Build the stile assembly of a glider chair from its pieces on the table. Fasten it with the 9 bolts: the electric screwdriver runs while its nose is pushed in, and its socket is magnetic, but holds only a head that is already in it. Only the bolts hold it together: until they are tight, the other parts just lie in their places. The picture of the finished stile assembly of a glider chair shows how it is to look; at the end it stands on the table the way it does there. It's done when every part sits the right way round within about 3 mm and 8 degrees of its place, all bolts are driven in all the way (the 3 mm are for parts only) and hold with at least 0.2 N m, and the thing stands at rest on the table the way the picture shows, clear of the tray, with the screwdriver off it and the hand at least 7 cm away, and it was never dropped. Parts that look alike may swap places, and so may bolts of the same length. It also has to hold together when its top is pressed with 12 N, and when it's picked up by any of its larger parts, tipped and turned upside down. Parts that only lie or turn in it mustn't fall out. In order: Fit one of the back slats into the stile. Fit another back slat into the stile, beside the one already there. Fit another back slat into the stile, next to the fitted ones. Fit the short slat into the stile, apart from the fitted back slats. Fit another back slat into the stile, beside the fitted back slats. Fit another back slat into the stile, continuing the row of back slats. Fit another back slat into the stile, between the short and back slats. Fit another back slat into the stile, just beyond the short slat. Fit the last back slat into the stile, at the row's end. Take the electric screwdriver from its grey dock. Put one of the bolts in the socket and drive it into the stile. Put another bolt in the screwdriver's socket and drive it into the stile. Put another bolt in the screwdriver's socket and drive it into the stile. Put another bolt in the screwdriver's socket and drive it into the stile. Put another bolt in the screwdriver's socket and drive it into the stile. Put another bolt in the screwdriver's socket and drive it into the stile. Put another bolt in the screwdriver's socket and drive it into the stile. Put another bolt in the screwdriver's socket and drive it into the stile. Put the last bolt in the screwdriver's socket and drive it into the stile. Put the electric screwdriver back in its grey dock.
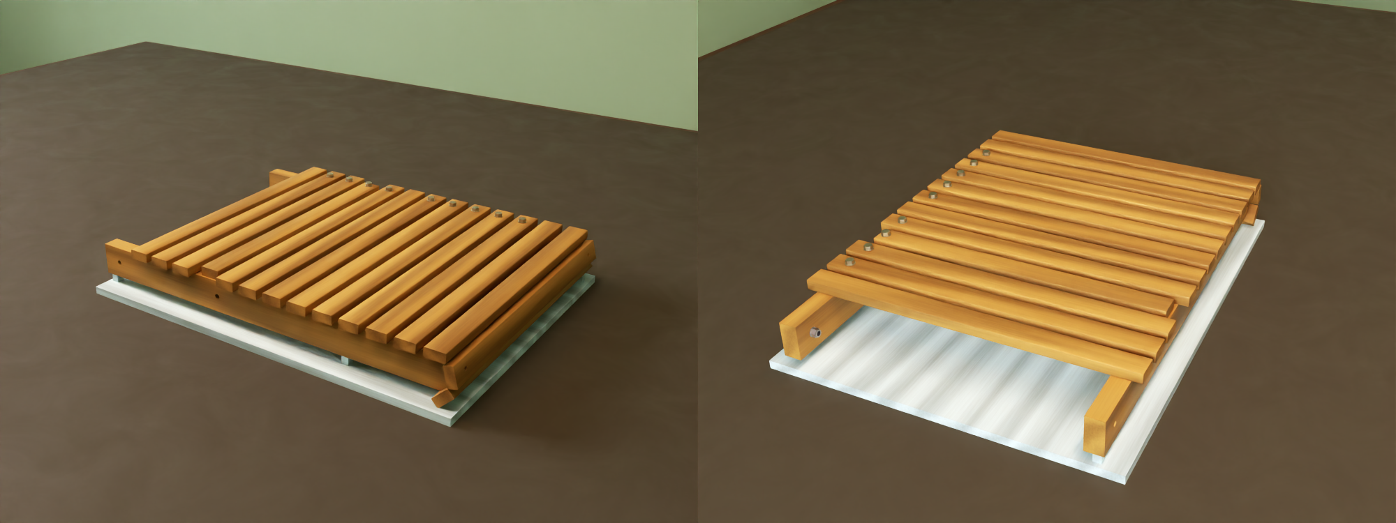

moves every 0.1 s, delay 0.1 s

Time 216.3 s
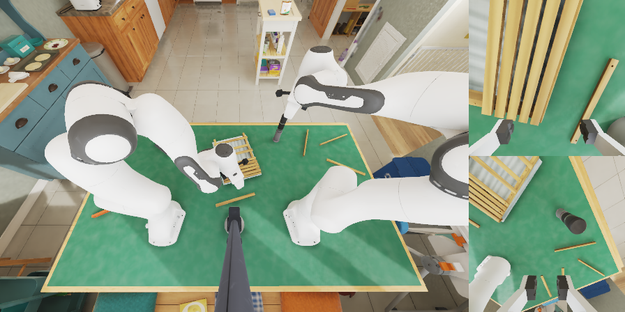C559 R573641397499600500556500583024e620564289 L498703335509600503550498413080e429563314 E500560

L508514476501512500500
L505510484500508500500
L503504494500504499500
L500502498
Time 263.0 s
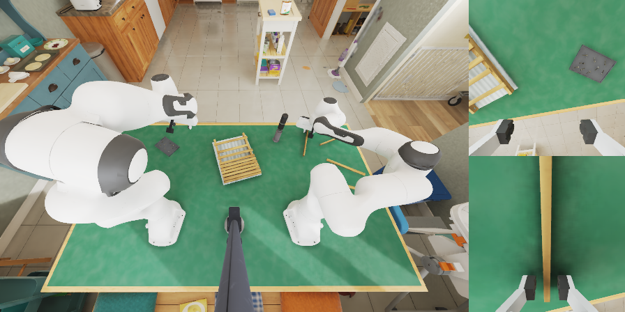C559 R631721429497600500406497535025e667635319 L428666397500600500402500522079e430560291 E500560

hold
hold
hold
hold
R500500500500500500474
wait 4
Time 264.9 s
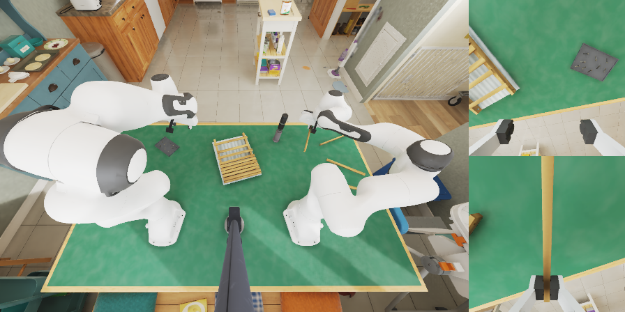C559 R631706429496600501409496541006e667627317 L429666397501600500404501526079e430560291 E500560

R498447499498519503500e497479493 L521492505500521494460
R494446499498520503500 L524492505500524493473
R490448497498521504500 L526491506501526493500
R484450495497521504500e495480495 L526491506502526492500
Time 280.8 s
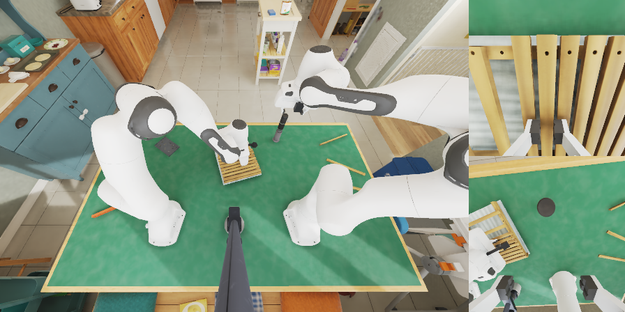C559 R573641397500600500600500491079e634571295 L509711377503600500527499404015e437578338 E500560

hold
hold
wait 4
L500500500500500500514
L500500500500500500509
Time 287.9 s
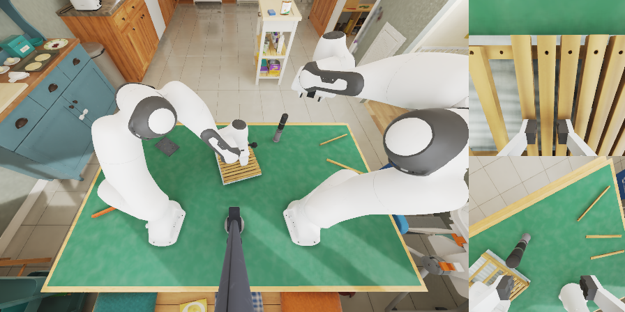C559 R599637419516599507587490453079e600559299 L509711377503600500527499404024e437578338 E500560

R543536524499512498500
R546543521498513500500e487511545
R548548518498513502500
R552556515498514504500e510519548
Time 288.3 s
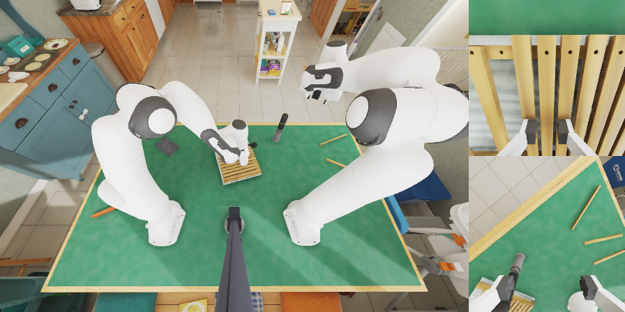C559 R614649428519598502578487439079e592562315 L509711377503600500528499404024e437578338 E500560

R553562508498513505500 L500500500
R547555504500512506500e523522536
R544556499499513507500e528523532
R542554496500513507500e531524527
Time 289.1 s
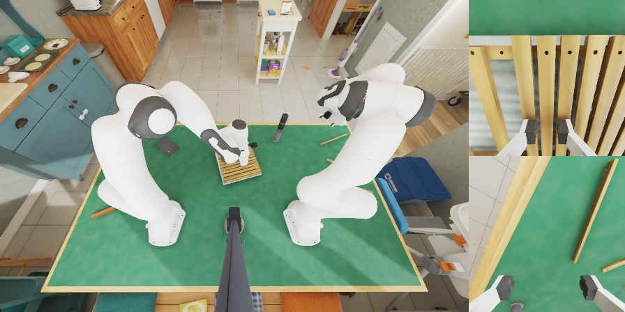C559 R653697431499600493551495414079e610581345 L509711377503600500527499404024e437578338 E500560

R517526493502507505500 L500500500
R514519494502505504500
R507512497501503502500
R504506498
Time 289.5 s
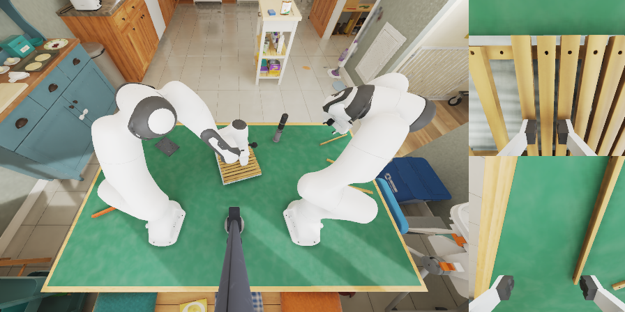C559 R661708428492600495542499409079e619587347 L509711377503600500527499404024e437578338 E500560

hold
hold
R499500500500500500500
L500500500
hold
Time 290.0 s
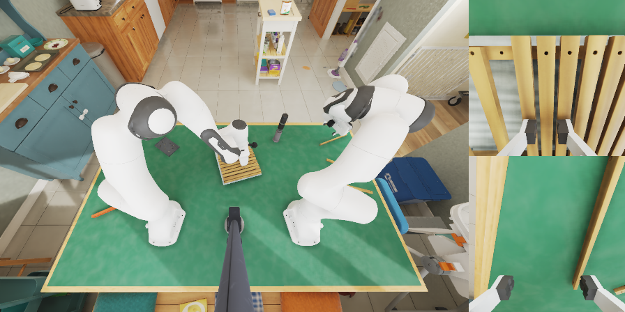C559 R663710427490599496540500409079e620588348 L509711377503600500527499404024e437578338 E500560

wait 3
R503500501
R508499503
R516499506
R523499510
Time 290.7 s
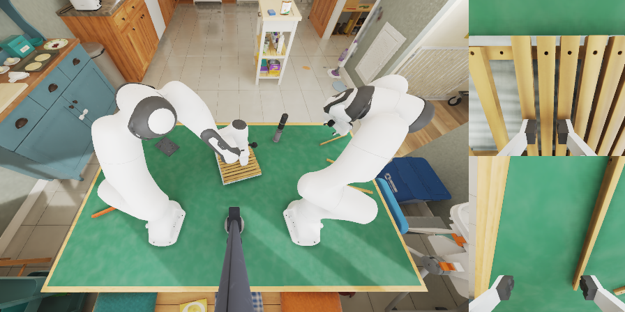C559 R664710428491599496540500409079e620589348 L509711377503600500527499404024e437578338 E500560

R531500512
R537500515
R540500516
R540500517
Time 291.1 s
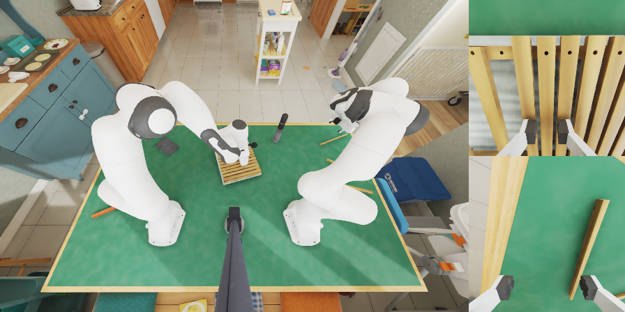C559 R676710433490599496540500409079e626596351 L509711377503600500528499404024e437578338 E500560

R538500516
R533500513
R525500510
R518500507
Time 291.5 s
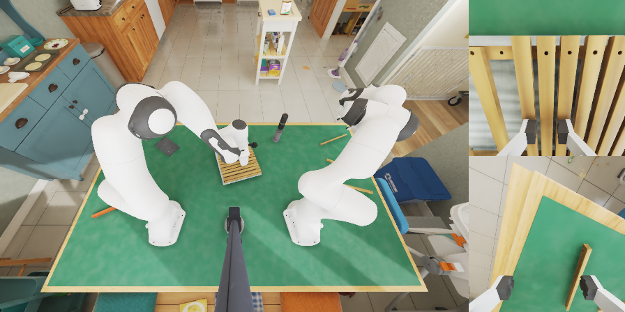C559 R690710439490599495541500409079e632608354 L509711377503600500527499404024e437578338 E500560

R508500505
R503500501
hold
hold
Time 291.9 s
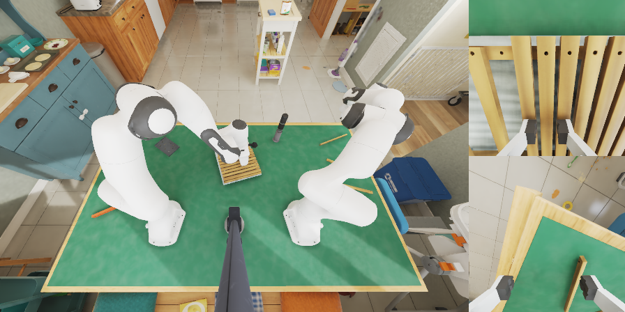C559 R697710442490599496541500409079e635613355 L509711377503600500527499404024e437578338 E500560

hold
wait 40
R500500500500500500460
R496501497500500500460 L500497500
R491501493500500499460 L500493500
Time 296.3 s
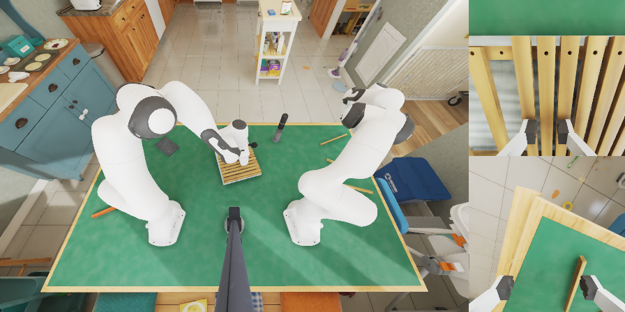C559 R697710441490599496540500409079e634613355 L509711377503600500527499404024e437578338 E500560

R484501487e494477493 L500487500
R478502482500501498460 L500484500
R474504478500501498462 L501481501
R471504477500500498500 L500482500
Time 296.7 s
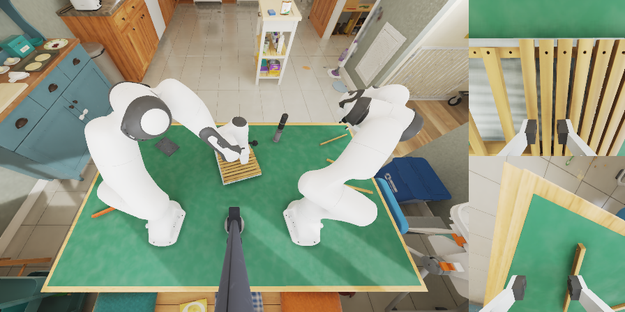C559 R689711435492600496540500408042e632604353 L509705377503600500527499404024e435575335 E500560

R473504475500500498500 L500485500
R472503477500500498500 L499491500
R472504477500501498500 L500495500
R471504477500501498500
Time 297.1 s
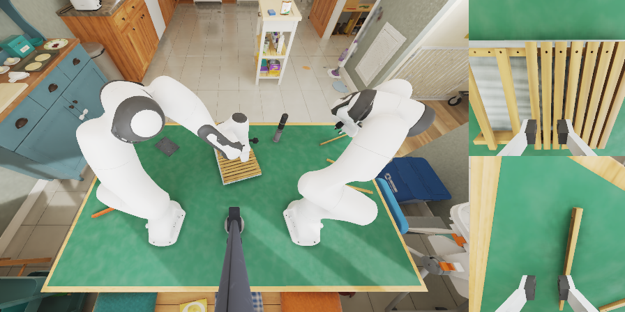C559 R677712425496600497539499408026e626593349 L509700377503600500527499404024e433572332 E500560

R472504476500500498500 L500500500
R471503477500500498500
R472503477500500498500
R473504477500500498500
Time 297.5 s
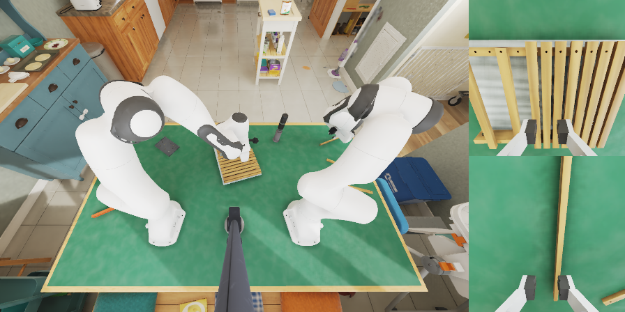C559 R665714415499600498538499408026e620585345 L509700377503600500527499404024e433572332 E500560

R476506479499501498500
R479508483499501498500
R486511489
R493513494
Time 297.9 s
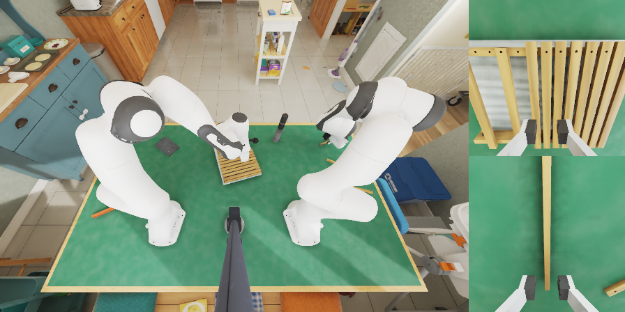C559 R655717407502600498537497407026e614580342 L509700377503600500527499404024e433572332 E500560

R498513497
R500510499
R501506500
R500503500
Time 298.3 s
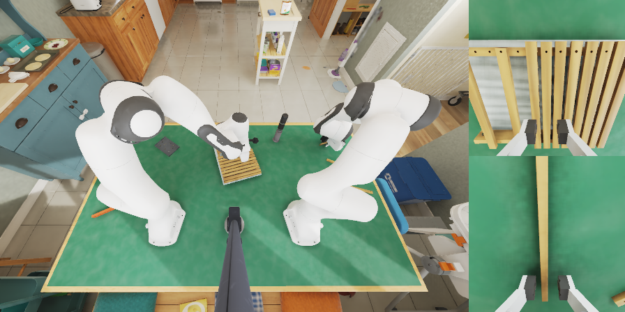C559 R655721406502600498537497407026e615582344 L509700377503600500527499404024e433572332 E500560

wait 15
R500500500500500500474
hold
hold
hold
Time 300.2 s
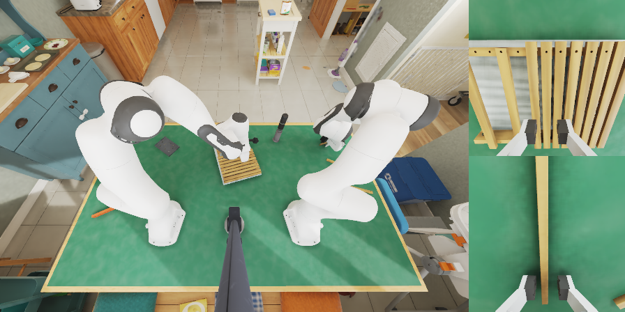C559 R654722406502600498537497407019e615583345 L509700377503600500527499404024e433572332 E500560

hold
hold
R500499500 L500499500500499500500
R500495500 L499498501500496500500
R500490500 L498495501500492499503
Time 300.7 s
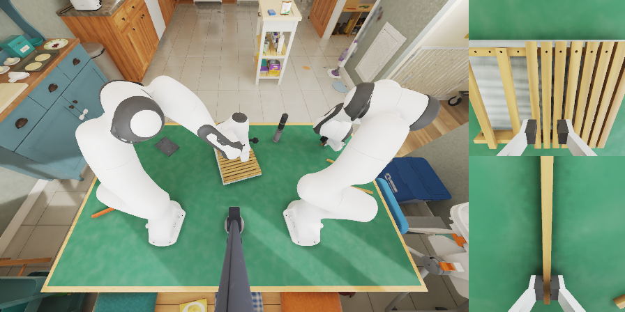C559 R654722406502600498537497407007e615583345 L509700377503600500528499404024e433572331 E500560

R500483501 L496491502500487498500
R501479501 L496488503500482497500
R501480501 L495486504499477496500
R500483500500499500500 L493484504499474495500
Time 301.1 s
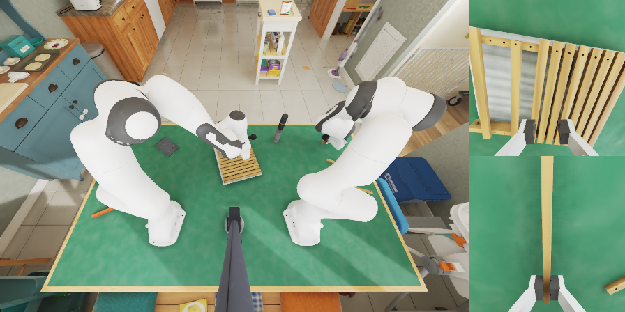C559 R654717406502600498537497407007e613579341 L508697377505600501542499409027e432570328 E500560

R499484500500496500500 L493482505499473495500
R500481500500492501500 L494482504498474495500
R500475500499487502500 L494483504498474495500
R500467500499482502500 L494483504497474496500
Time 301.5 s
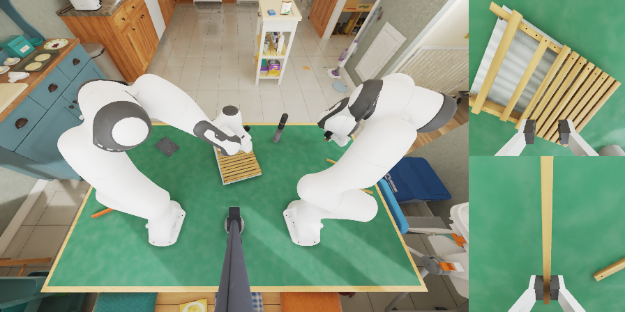C559 R654708406502600498543497410007e612575337 L505689379513599502576492436027e429566322 E500560

R499460500500478502500 L494483505497474495500
R499456500500475503500 L494483504497474495500
R498455501499474503500 L493484504496474495500
R494457501499473504500 L494483505496474495500
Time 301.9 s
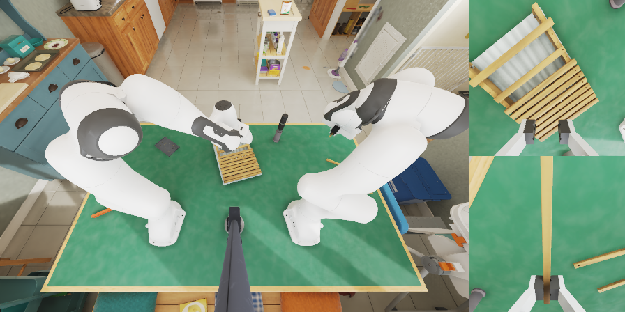C559 R654694406500600498566499425007e609568327 L502683381518598504593484466027e427563314 E500560

R488458502500473504500 L493484505496475495500
R482460503500474504500 L493484504495475495500
R474463504500474504500 L493485504494474494500
R469467504501474504500 L494484505494475494500
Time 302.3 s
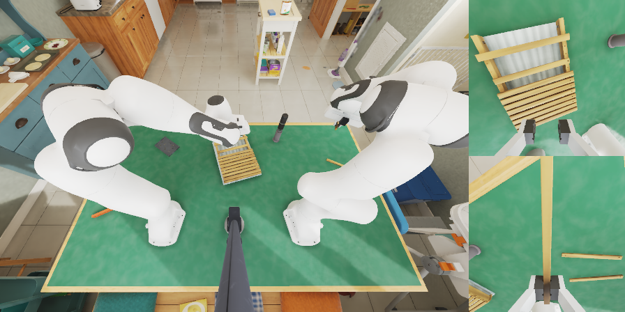C559 R649674406495600497592503462007e604563317 L499675383525597506596475510027e425561307 E500560

R465469504501474504500 L493485505494475494500
R463472504501474505500 L493485505494475494500
R461475505501473505500 L493485504493475494500
R461480505502473505500 L494485504492475494500
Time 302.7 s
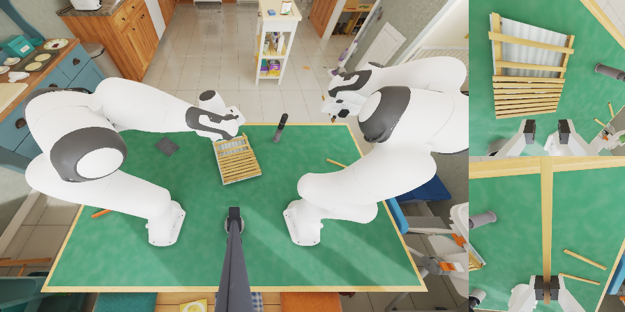C559 R637662408492600496600508495007e597560309 L496669385530595508585470543027e423560301 E500560

R459484506502474505500 L494486504492475494500
R459488505502474505500 L494486504492476494500
R458491506503474506500 L493485504492476494500
R457494506503474506500 L493486504491476493500
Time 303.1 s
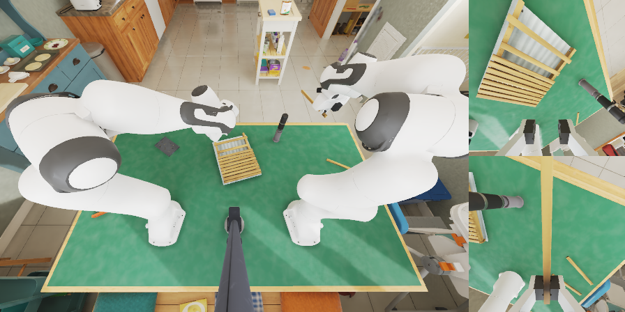C559 R620654410486599495592515535007e593559305 L494663387536593509559470575027e422559296 E500560

R456496506504475506500 L494486505491476493500
R455497505504475507500 L494487505490476493500
R454499505505475507500 L494487504490477493500
R454500506505475507500 L493488504489477493500
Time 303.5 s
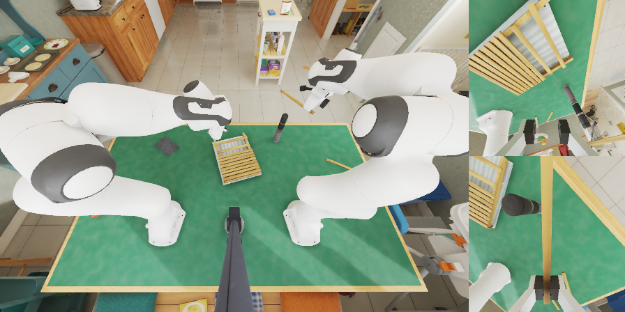C559 R602652412481598493570519569007e591559305 L491657389541590511525477594027e420559291 E500560

R453501507505475507500 L493487504489477493500
R453501507506474507500 L493488505489477493500
R453500505506475507500 L494488505489477493500
R453499505507476508500 L494489505488477492500
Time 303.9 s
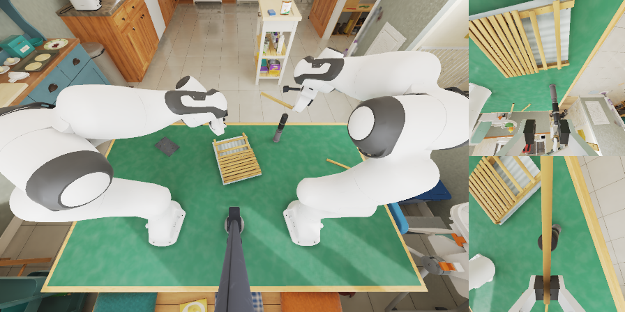C559 R579652415473596491532517593007e589559307 L488651391548587512483495598027e419559288 E500560

R452499506507476508500 L494488504488478492500
R452500507507475508500 L493488504488478492500
R452499506508475508500 L493489505487478492500
R453499506509476509500 L493490505486478492500
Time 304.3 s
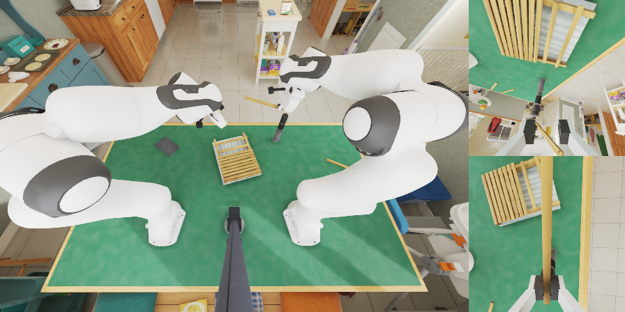C559 R561651417467594490499510599007e588560311 L485647392552584514455513589027e419559284 E500560

R454500506509477509500 L494489504486479492500
R455501506509477509500 L494489504486479492500
R454499506509477510500 L493490505486479492500
R456499506510477510500 L493489505486480492500
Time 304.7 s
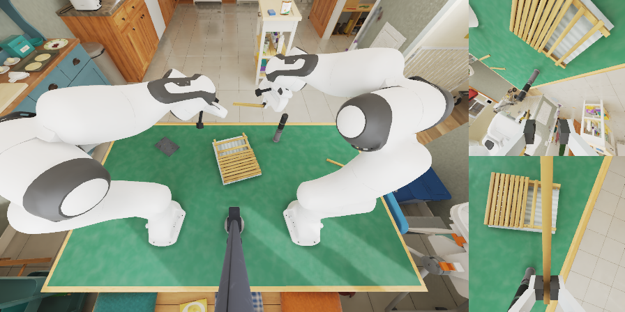C559 R538651420459590488458493591007e585562317 L482642394558580515430539560027e419559282 E500560

R457499505511478510500 L493489504485480492500
R458499505511478510500 L493489504485480491500
R458499506511478510500e498508518 L493490505485480491500
R459500506512479510500 L494491505485481492500
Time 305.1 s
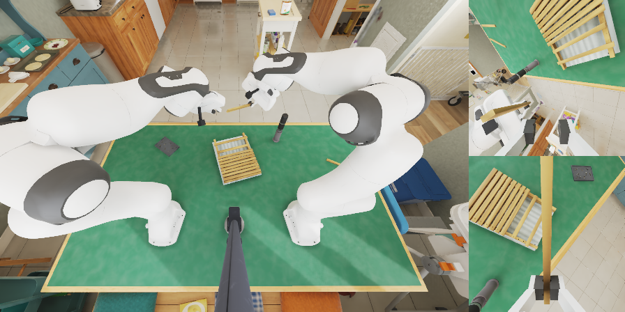C559 R520651423451586486433472569007e583565324 L479637396563576517423558526027e418559280 E500560

R460498505513479511500 L497494505485482492500
R461496505513479511500 L501498505487485493500
R462495504513480511500 L505503505490489495500
R463494504513480511500 L507507504493492496500
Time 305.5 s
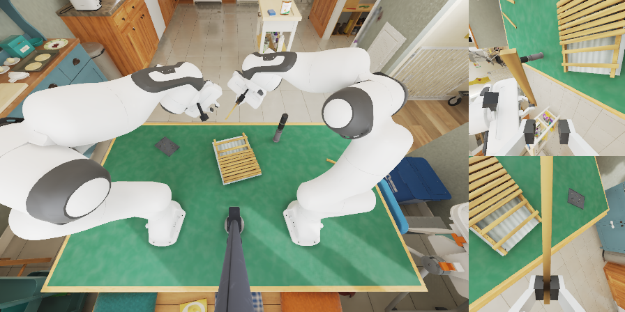C559 R502650425443581485421451537007e582569331 L478634398567572518428569491027e418559281 E500560

R465491505514481511500 L508509503
R468490505514482511500 L508508502499499499500
R472490504513484510500
R478492503510487508500
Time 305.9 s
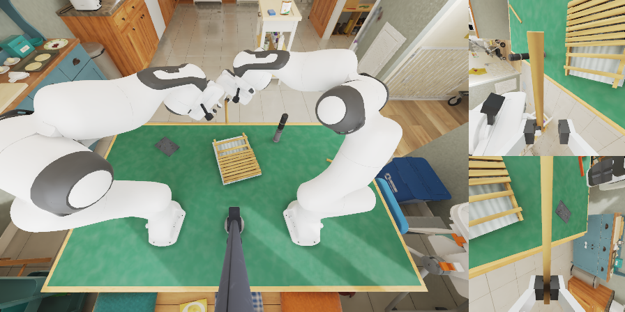C559 R487646426436575483424435501007e580573338 L481637400568571518432571481027e419559285 E500560

R485493502507491506500
R492496502504495504500
R496498501
hold
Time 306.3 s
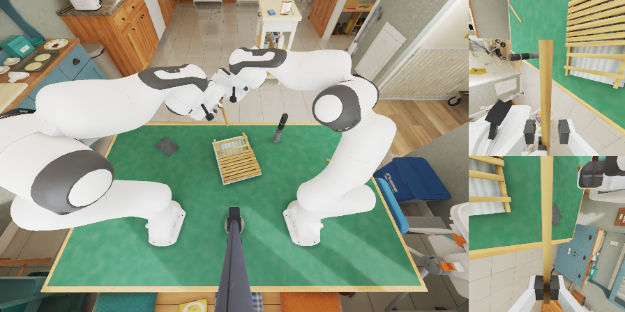C559 R480643427432571481432429482007e579576341 L481638400568571518432571481027e419559285 E500560

hold
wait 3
R500500500501500500500
L502502501
L505505502
